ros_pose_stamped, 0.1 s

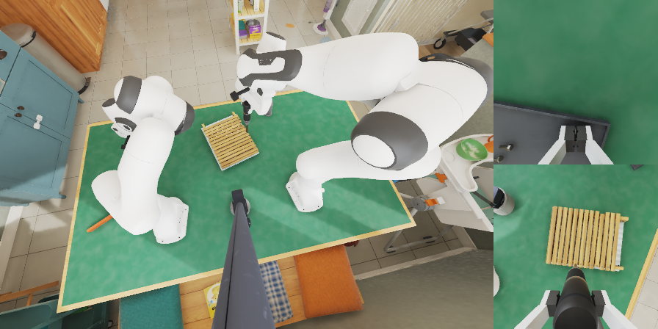R 399 -118 286, -15 37 -92, 93 37 0, 36. L 495 509 19, -17 8 -98, 42 91 0, 3. Camera -105 -12 887, 35 -7 -93, -21 -98 0
right_pose: {position: {x: 0.3995, y: -0.1178, z: 0.2858}, orientation: {x: -0.547, y: -0.812, z: -0.115, w: 0.167}}
right_gripper: {position: 0.0358}
left_pose: {position: {x: 0.4954, y: 0.5085, z: 0.0189}, orientation: {x: -0.216, y: -0.972, z: -0.020, w: 0.091}}
left_gripper: {position: 0.0025}

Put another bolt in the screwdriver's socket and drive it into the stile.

right_pose: {position: {x: 0.3995, y: -0.1178, z: 0.2871}, orientation: {x: -0.547, y: -0.812, z: -0.115, w: 0.167}}
right_gripper: {position: 0.0000}
left_pose: {position: {x: 0.4953, y: 0.5086, z: 0.0191}, orientation: {x: -0.216, y: -0.972, z: -0.020, w: 0.091}}
left_gripper: {position: 0.0053}
